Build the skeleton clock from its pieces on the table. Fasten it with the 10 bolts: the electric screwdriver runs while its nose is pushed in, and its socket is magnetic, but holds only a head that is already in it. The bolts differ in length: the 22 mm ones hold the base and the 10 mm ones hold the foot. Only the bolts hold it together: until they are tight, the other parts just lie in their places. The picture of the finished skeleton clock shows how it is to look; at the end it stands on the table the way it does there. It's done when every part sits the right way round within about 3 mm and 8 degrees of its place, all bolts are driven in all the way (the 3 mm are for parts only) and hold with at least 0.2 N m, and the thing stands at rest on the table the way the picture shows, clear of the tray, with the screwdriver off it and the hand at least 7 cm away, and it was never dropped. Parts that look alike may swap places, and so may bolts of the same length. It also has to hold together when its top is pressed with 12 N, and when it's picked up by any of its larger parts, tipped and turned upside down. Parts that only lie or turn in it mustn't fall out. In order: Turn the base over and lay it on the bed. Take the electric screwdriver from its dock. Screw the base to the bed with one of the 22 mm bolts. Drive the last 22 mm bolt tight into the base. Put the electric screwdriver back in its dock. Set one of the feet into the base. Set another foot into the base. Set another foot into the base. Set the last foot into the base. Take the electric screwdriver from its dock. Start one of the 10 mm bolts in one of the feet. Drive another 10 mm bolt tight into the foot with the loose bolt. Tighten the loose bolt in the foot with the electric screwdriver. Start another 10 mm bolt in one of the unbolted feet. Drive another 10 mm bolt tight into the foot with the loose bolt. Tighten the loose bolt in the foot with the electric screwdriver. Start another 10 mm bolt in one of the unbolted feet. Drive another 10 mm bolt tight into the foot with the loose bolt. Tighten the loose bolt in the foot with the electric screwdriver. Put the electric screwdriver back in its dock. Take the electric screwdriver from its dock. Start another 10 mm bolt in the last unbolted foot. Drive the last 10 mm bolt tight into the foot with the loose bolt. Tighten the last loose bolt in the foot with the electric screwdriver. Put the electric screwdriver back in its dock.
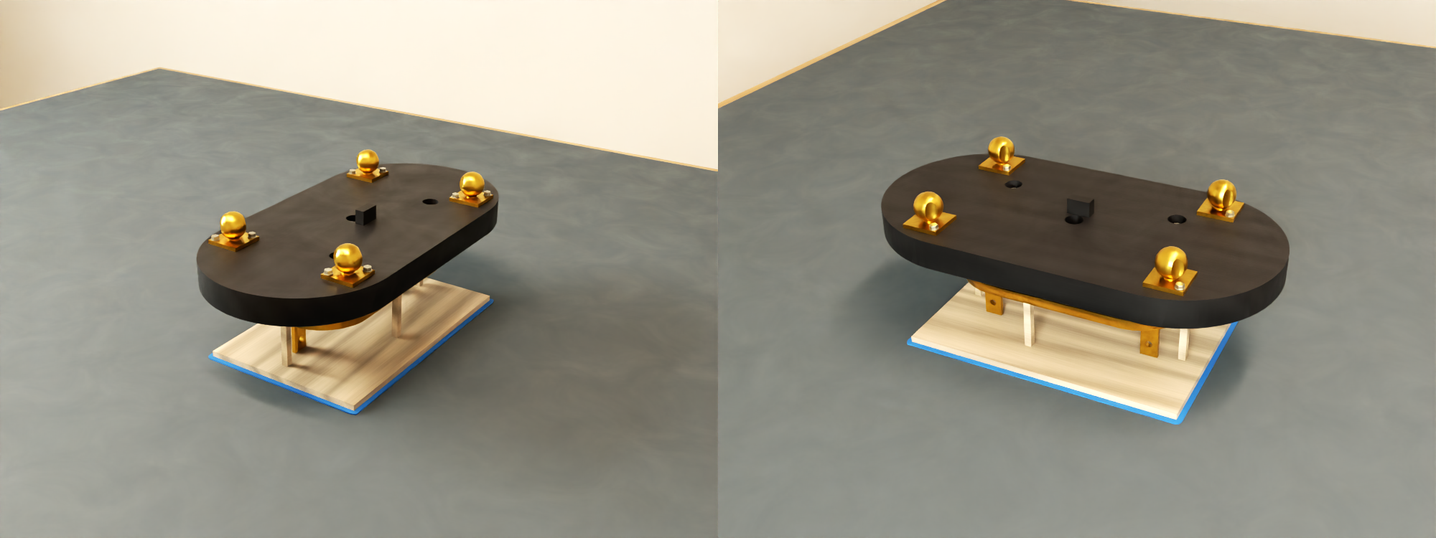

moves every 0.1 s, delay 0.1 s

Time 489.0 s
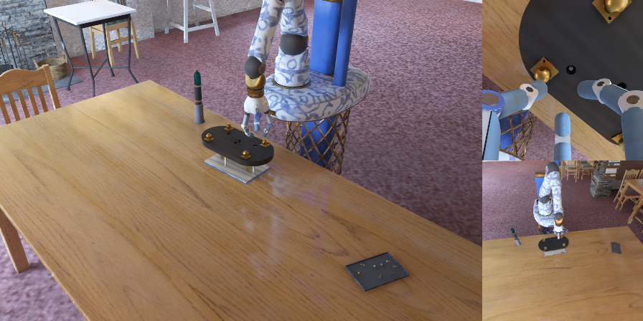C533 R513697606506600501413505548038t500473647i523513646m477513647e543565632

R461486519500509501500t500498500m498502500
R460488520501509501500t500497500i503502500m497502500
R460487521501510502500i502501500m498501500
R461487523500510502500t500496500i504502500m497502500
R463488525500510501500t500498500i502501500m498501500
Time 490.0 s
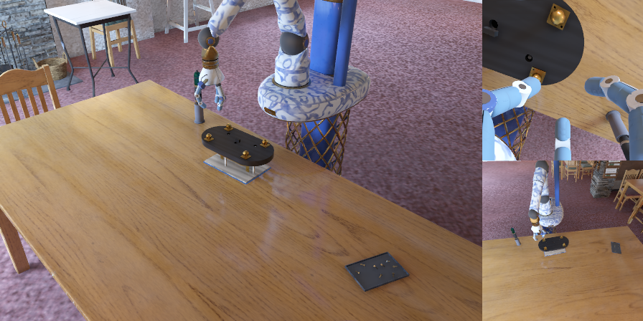C533 R473682636502600499436502577055t500464647i531518646m470518647e531561646

R473486538500511501500t500498500i502501500m498501500
R476487541500510501500t500496500i504502500m496502500
R479488542501510501500
R482488542501510501500i502501500
R484488542500510501500
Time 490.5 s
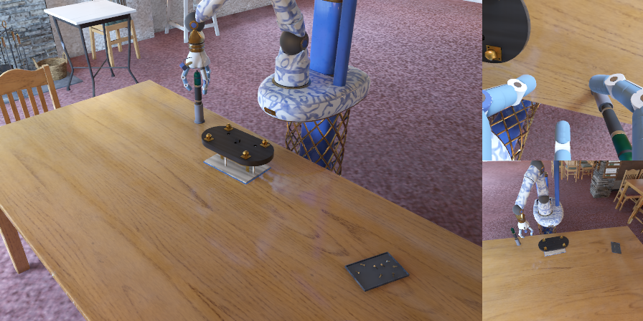C533 R460675659500600498453502588064t500460647i535520647m465520647e526561653

R486489543500510501500
R487489542500509501500
R488489542500509501500
R489489542500509501500
R491492538500509501500
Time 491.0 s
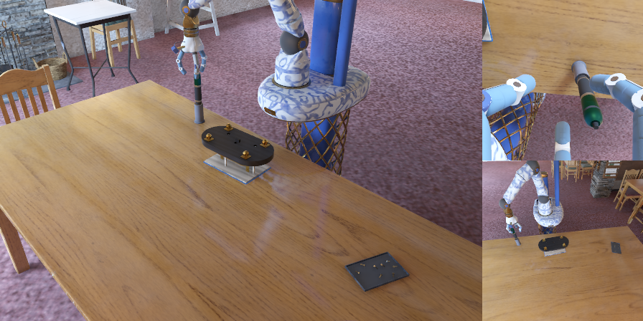C533 R454669683499600497470502595065t500459647i535520647m465520647e522561659

R492495532501507500500
R494497522501505500500
R497498512
R499498505
hold
